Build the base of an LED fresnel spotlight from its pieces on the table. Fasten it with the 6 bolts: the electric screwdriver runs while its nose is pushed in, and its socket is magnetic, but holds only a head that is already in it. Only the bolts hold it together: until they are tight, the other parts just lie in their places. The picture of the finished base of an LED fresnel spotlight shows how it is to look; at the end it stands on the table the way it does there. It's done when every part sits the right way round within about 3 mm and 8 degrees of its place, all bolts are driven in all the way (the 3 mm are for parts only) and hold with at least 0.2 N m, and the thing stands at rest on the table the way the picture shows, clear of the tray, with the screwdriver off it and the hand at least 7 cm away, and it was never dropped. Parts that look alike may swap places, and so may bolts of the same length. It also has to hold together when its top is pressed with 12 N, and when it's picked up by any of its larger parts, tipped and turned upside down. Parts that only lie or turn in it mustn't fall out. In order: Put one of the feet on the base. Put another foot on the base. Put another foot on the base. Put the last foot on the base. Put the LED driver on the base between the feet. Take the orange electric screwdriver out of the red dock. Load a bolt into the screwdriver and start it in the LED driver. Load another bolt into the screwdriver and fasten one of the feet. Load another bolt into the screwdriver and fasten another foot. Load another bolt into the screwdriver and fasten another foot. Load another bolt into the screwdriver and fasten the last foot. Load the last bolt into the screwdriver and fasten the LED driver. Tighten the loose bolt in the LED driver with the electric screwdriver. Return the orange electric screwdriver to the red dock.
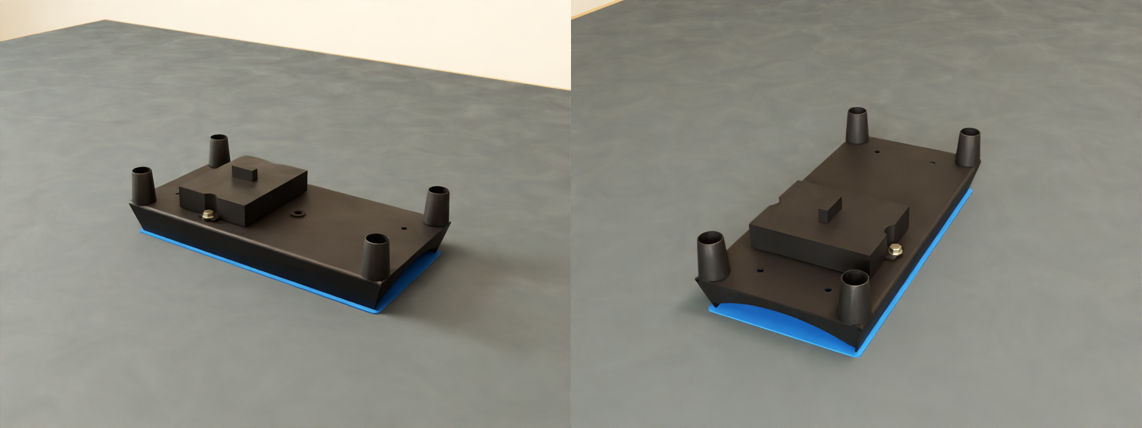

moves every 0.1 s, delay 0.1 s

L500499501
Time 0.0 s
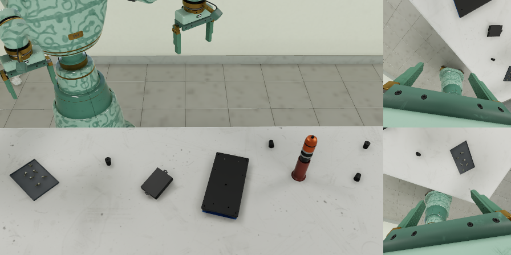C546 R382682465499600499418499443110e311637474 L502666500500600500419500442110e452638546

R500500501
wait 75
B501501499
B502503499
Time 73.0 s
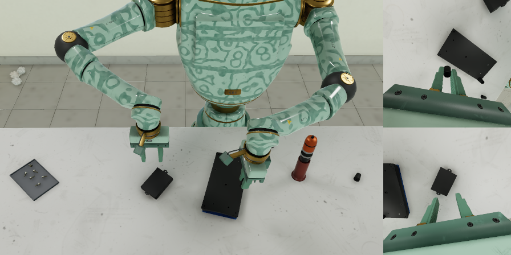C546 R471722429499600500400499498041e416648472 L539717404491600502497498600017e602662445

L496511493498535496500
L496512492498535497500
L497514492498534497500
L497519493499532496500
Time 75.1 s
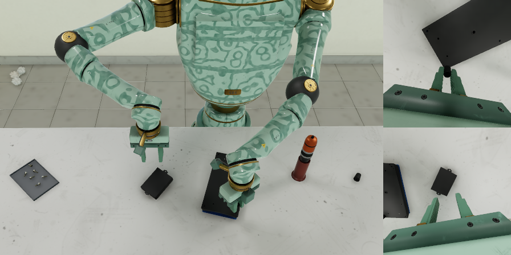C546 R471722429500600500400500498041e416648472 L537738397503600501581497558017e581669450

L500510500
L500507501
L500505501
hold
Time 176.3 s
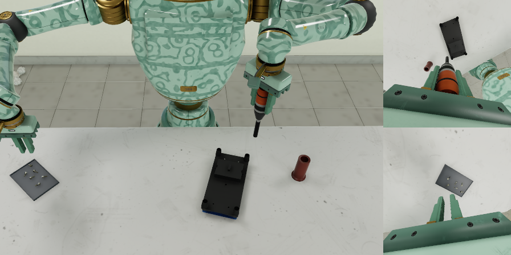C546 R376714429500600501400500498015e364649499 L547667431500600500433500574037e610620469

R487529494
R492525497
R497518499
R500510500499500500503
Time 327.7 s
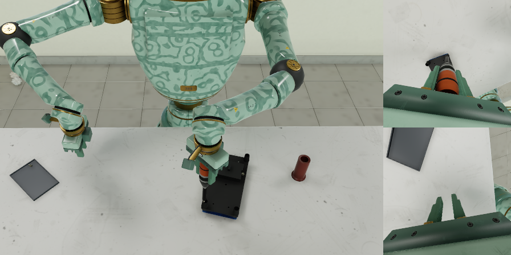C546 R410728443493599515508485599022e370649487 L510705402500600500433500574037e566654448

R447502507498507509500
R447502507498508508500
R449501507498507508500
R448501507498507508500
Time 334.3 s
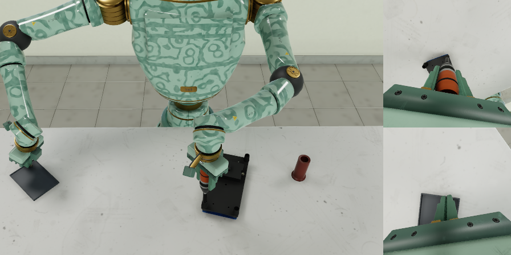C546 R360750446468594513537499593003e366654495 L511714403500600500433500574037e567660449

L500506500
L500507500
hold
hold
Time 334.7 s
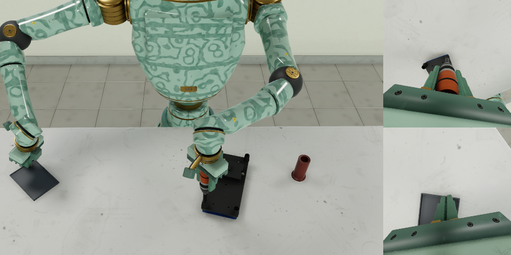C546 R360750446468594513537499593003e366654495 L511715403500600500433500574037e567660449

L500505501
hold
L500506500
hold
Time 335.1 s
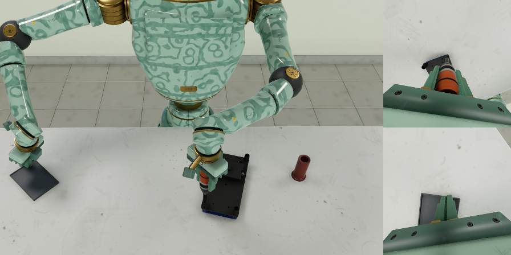C546 R360750446468594513537499593003e366654495 L511716403500600500433501574037e567661449

hold
hold
hold
L500506501
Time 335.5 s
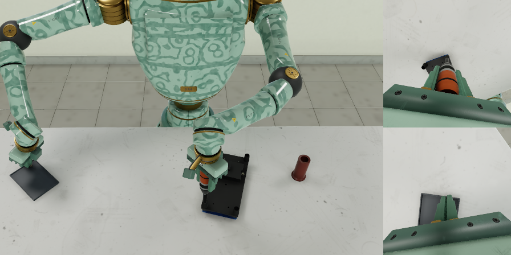C546 R360750446468594513537499593003e366654495 L511716403500600500433500574037e567661449

hold
hold
hold
L500506500
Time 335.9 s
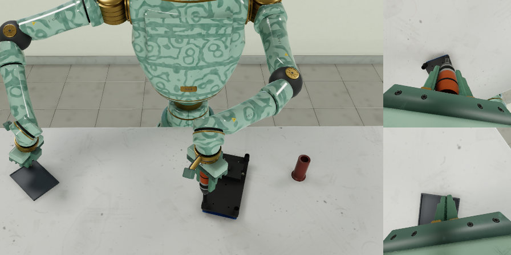C546 R360750446468594513537499593003e366654495 L511716403500600500433501574037e567661449

hold
hold
hold
hold
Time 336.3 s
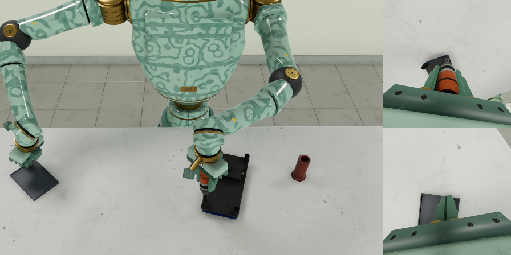C546 R360750446468594513537499593003e366654495 L511716403500600500433500574037e567661449

L500506500
hold
hold
hold
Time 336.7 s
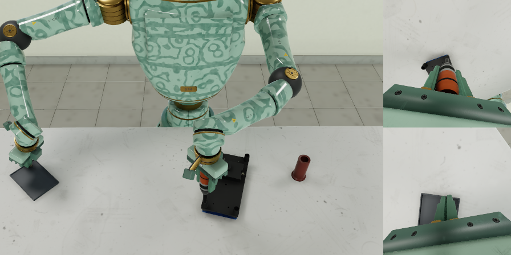C546 R360750446468594513537499593003e366654495 L511716403500600500433500574037e566661449

L500506501
hold
hold
hold
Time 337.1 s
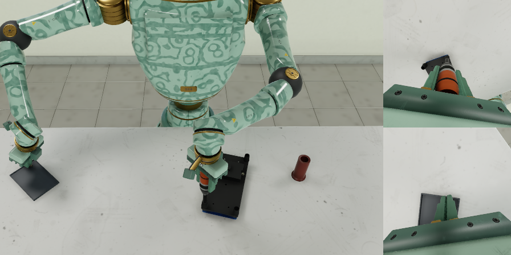C546 R360750446468594513537499593003e366654495 L511717403500600499433500574037e567661449

L500506500
hold
hold
hold
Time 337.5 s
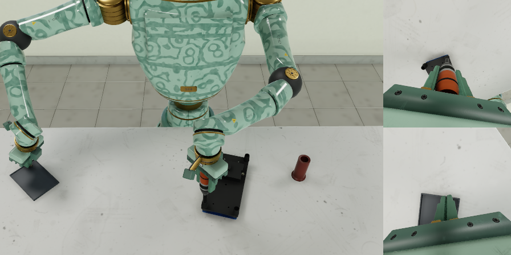C546 R360750446468594513537499593003e366654495 L511717403500600500433500574037e567661449

hold
hold
hold
hold
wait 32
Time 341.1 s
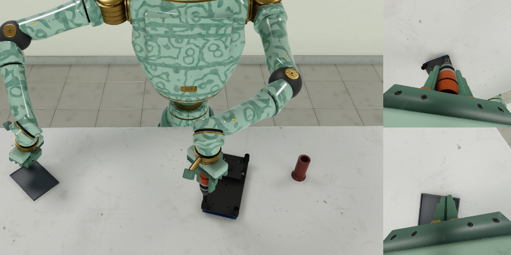C546 R360750446468594513537499593003e366654495 L511717403500600500433500574037e567661449

hold
hold
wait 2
R499499501 L500505500
R499491500 L500501500
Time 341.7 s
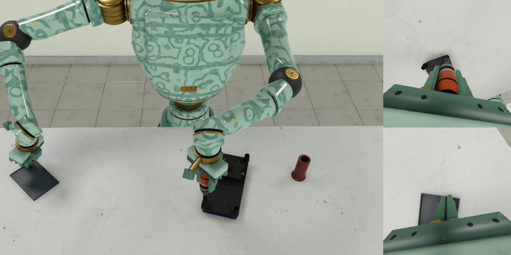C546 R360750446468594513537499593003e366654495 L511717403500600500433500574037e567661449

R501481500 L500496501
R510470499501499498500 L500492501
R521465499501498495500 L500487501
R535472497501498491500 L500475501
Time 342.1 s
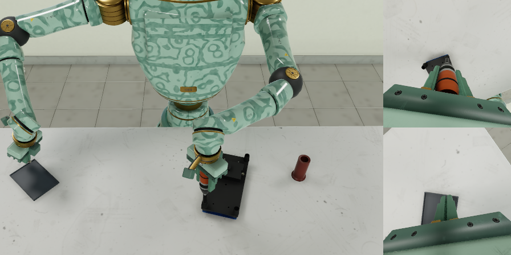C546 R362743446469594513536499593003e365651498 L511715403500600500433500574037e567660449

R547482497502497488500 L502469504
R553488496503496487500 L507466511
R554490496502496486500 L514465518
R554490496501496486500 L520464523
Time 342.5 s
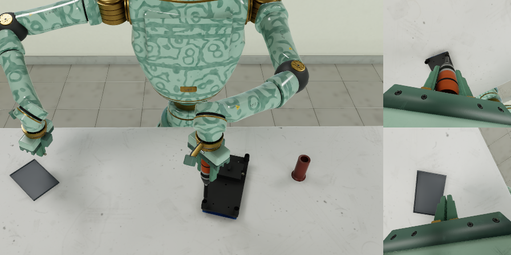C546 R377734445481597514532493594003e365649498 L511705404500600499433500574037e571653448

R555490495501495486500e506498485 L522463526
R554491494501495486500 L522464526
R555490493500496485500 L521463527
R554490495500496486500 L520465528
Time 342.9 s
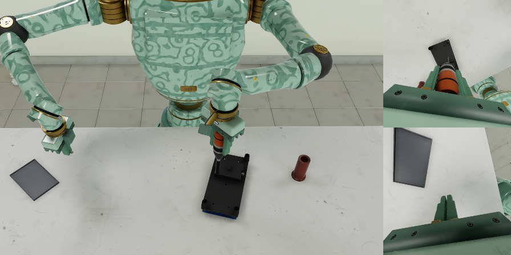C546 R404729442503599515522484596003e367648492 L521687416500600499433501575037e585643451

R554489495500496486500 L520465528
R554489496500496486500 L518470525
R553490496499496486500 L514477520
R553490495499496485500 L510486514e511493507
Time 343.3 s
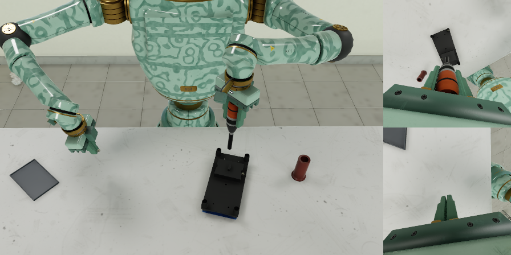C546 R427724440522596516512481597003e371650484 L529673427500600499433501575037e595631456

R552489493499496485500 L506494509
R553489493499496486500e515504480
R553489494498497486500 L501499501
R553488494497497486500
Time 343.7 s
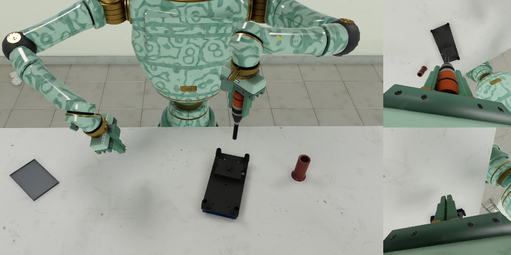C546 R451720437540590517502480598003e377652476 L532670431500600500433500574037e599629458

R554487494498497486500
R552488494498497486500
R550489494497497486500
R550489495497497486500
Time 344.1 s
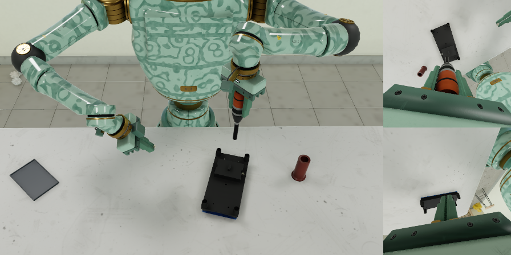C546 R474715434557580518493484598003e386656468 L532670431500600500433500574037e599629458

R551488495497498486500
R551488495496498486500
R551489495496498485500
R551489495497498485500
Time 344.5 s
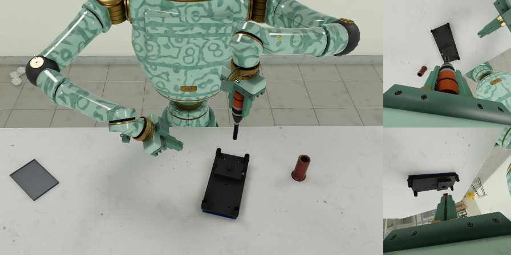C546 R496710432571568517485490598003e396663461 L532670431500600500433500575037e599629458

R551489495497498487500
R549493497496499489500
R544499499497500491500
R538504500498500494500
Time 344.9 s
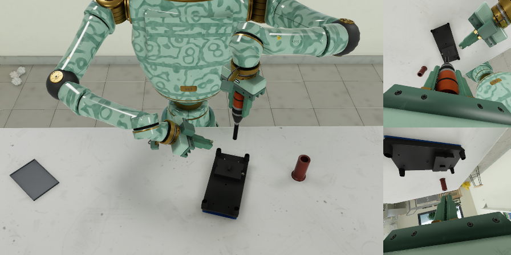C546 R518706430582554518480498598003e410671457 L532670431500600500433500575037e599629458

R532508502499500497500
R524508502499501498500
R514507502
R505504502
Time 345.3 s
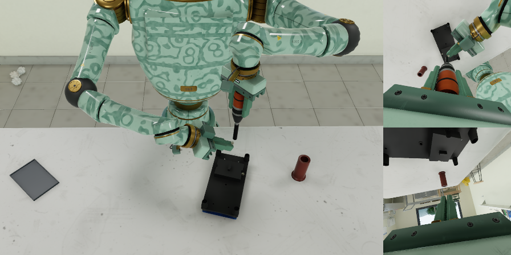C546 R532708431585549518480500598003e421676455 L532670431500600500433500575037e599629458

R501501501
hold
hold
hold
R500499501
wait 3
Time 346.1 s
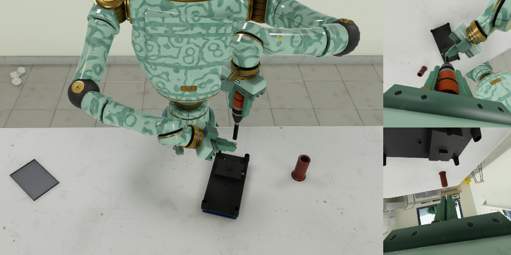C546 R534709431586549516481501598003e422676455 L532670431500600500433500575037e599629458

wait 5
L500501501
L501505502
L502508503
L503509503
L503507503
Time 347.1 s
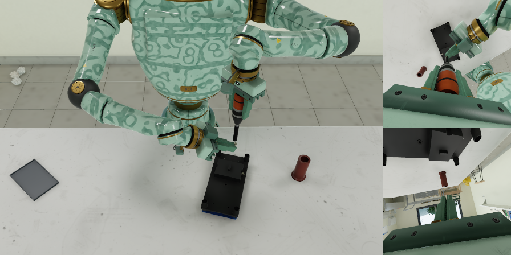C546 R534709431586549516481501598003e422676455 L533673432500600500433500575037e599631458

L501505502
L500503501
L500503500
L500502500
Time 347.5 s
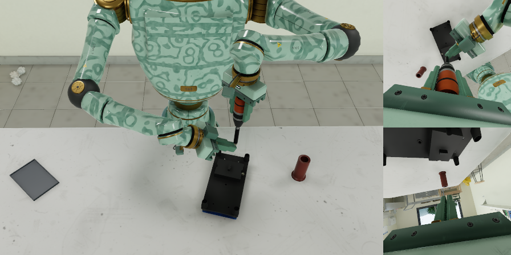C546 R534709431586549516481501598003e422676455 L534676432500600500433500575037e600633459

L500500501
hold
hold
hold
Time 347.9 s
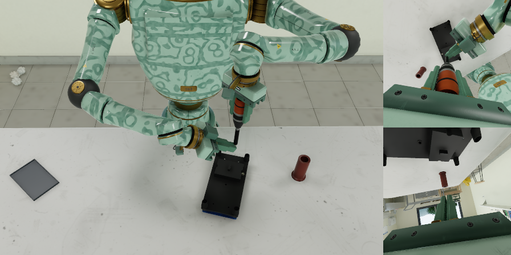C546 R534709431586549516481501598003e422676455 L534677432500600500433500575037e600634459

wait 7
L500499500500497500500
L501500499500492500500
L501500500499482500500
R500498501 L501500502499473500500
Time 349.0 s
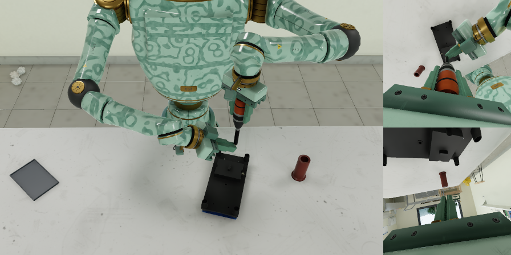C546 R534710431586549516481501598003e423676455 L534677432500600501427499568037e601633459

L500499502499468500500
L499499502500466500500e499491501
L498500500500466500500
L498500499500467500500
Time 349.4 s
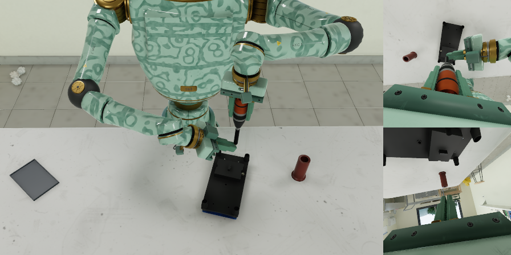C546 R534709431586549516481501598003e423676455 L533677432500600500403500525037e601629460

L499499499500466500500
L501499500499467500500
L501498500499472501500
L501498501499479501500
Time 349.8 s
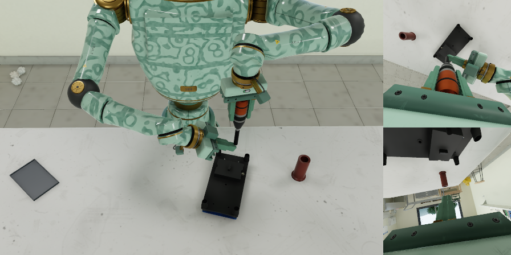C546 R534709431586549516481501598000e422676455 L533677431501600501403501475037e600623460

L500498501499491500500
L500498501499502500500
L499498501499505500500
hold
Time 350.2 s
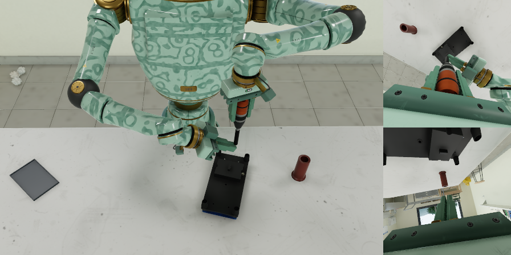C546 R534709431586549516481501598003e422676455 L533677431500600500406500465037e601622461

hold
hold
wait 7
R500500501500500500521
hold
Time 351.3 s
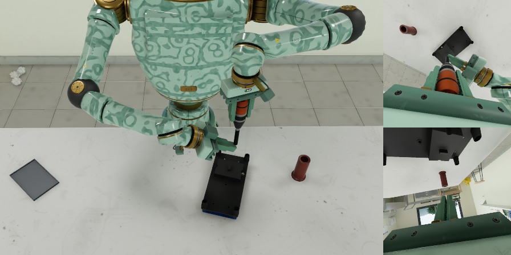C546 R534709431586549516481501598003e422676455 L533677431501600500406501466037e600622461

hold
L500499501
R500501500
R498506500
R496512499
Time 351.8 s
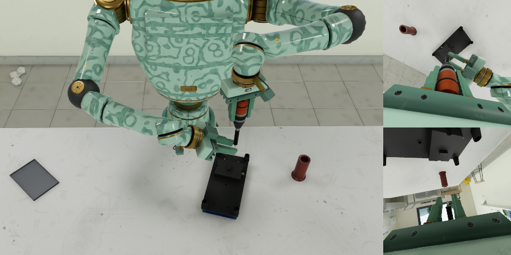C546 R534710431586549516481501598024e422677455 L533677431500600500406500466037e601622461

R493517499
R491521500
R491522500
R492521500
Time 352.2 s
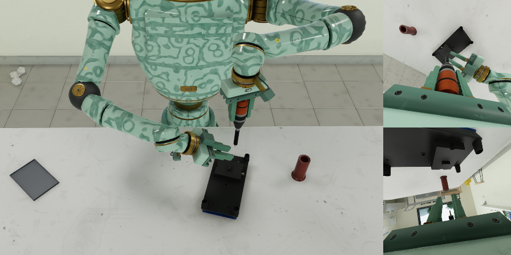C546 R531717431586549516481501598024e422681458 L533677431500600500406500466037e601622461

R495516500
R497511500
R498505500
hold
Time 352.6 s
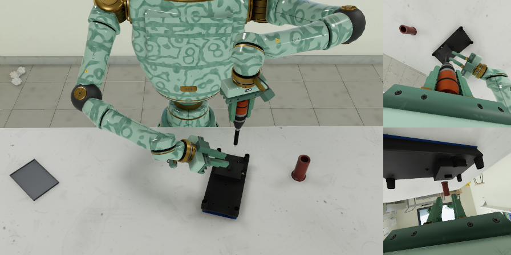C546 R529724430586548516481501598024e422685461 L533677431500600500406500466037e601622461

hold
R500500501
hold
hold
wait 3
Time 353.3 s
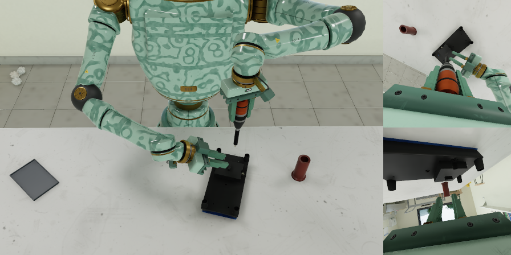C546 R529725430586549516481501598024e422685461 L533677431500600500406500466037e601622461

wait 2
R497499500 L500496501
R489498499500500501500 L499490501
R477497498499499502504 L495492501
R464496498497498506500 L488509504
R454494498495498510500 L482527507
